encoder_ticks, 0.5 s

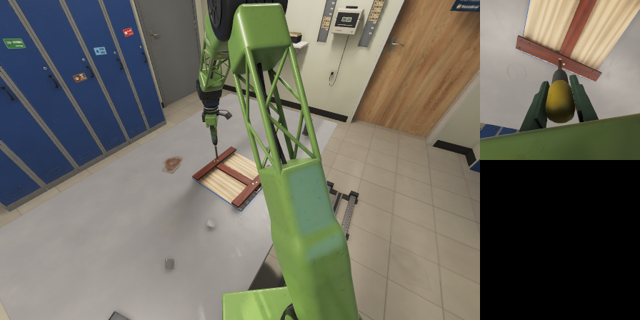R joints -18 36 99 -1 45 113, 822 243 191, -1 -1 -100, -100 9 1, 34. Torso joints 580. Base. Head -5 42. Camera 23 187 748, 74 -7 -67, -9 -100 0
1846,2462,3176,2042,2558,3336,34,580,0,0,2048,1990,2526

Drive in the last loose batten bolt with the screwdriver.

1833,2465,3152,2049,2577,3343,22,580,0,0,2048,1992,2527
